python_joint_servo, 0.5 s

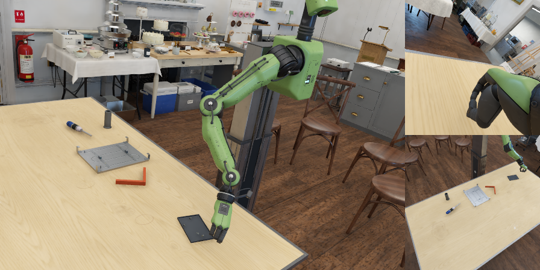R joints -32 50 80 -37 82, 256 -587 817, -5 -11 -99, 61 -79 6, 0, tips 18 39 106, 20 51 108, 7 44 65, -10 42 57. Torso joints 850. Base. Camera 860 -1416 1657, -62 68 -40, 68 71 15
arm.servo_j([-0.550, 0.875, 1.389, -0.644, 1.431])
arm.gripper.move(0.000)
arm.move_thumb(0.018, 0.039, 0.106)
arm.move_index(0.020, 0.051, 0.108)
arm.move_middle(0.007, 0.044, 0.065)
arm.move_ring(-0.010, 0.042, 0.057)
torso.move(0.850)
base.move(0.000, 0.000, 0.000)

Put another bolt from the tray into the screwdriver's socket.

arm.servo_j([-0.567, 0.884, 1.391, -0.637, 1.450])
arm.move_thumb(0.018, 0.042, 0.104)
arm.move_index(0.020, 0.048, 0.106)
arm.move_ring(-0.010, 0.042, 0.058)
base.move(-0.048, 0.000, -0.010)
